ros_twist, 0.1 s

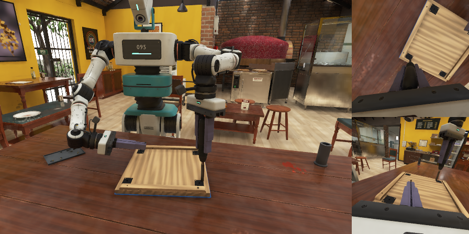R 464 79 76, -26 95 -19, 97 26 0, 2. L 586 321 150, 3 2 -100, -77 -64 -3, 30. Base. Camera 1165 295 440, -94 -11 -31, -11 99 1

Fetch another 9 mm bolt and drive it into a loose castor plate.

right_twist: {linear: {x: 0.000, y: 0.000, z: 0.000}, angular: {x: 0.00, y: 0.00, z: 0.00}}
right_gripper: {position: 0.000}
left_twist: {linear: {x: 0.000, y: 0.000, z: 0.000}, angular: {x: 0.00, y: 0.00, z: 0.00}}
left_gripper: {position: 0.001}
cmd_vel: {linear: {x: 0.000, y: 0.000}, angular: {z: 0.00}}
